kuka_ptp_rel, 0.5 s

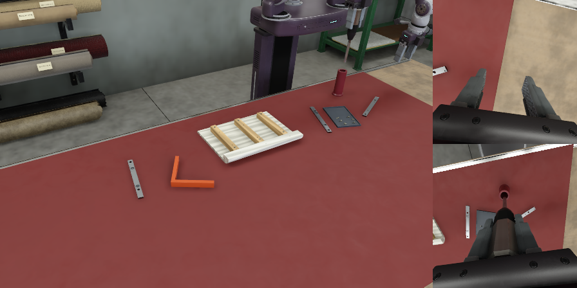R joints -27 8 13 111 0 49 27, 360 -33 1070, 0 0 -100, 0 100 0, 33. L joints 9 34 21 97 -2 36 -7, 423 254 901, -14 -1 -99, 0 100 -1, 60. Torso joints 728. Base. Camera 1394 -1237 1543, -71 40 -58, 49 87 1

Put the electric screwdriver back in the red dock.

R: PTP_REL {A1 -0.47, A2 0.25, A3 -0.07, A4 -0.30, A5 -0.17, A6 0.18, A7 0.58}
R: GRIP(0.2)
L: PTP_REL {A1 0.38, A2 0.15, A3 -0.01, A4 -0.12, A5 0.15, A6 0.00, A7 -0.52}
SET_base({forward 0.0, left 15.2, turn_left 0.00})
